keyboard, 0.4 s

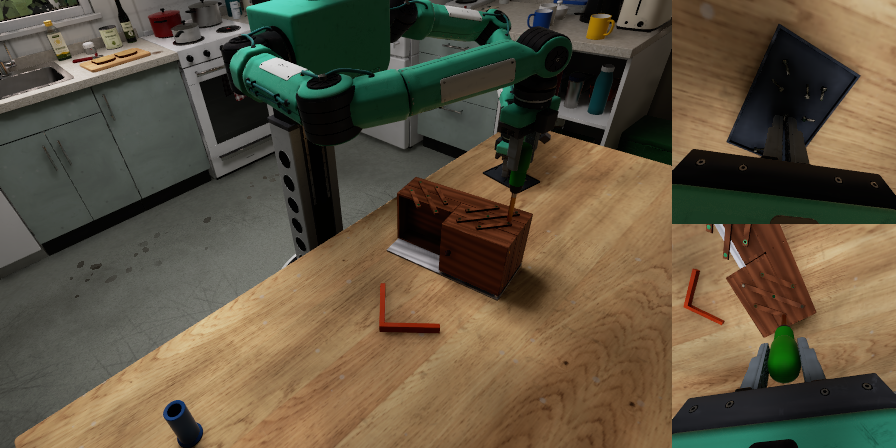R 325 455 743, 0 100 0, 84 0 55, 34. L 480 769 1184, 0 100 0, -66 0 -75, 5. Base. Camera 1544, -6 61 79, 100 10 0

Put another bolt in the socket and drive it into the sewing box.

R> f2 w1 x34 L> x5
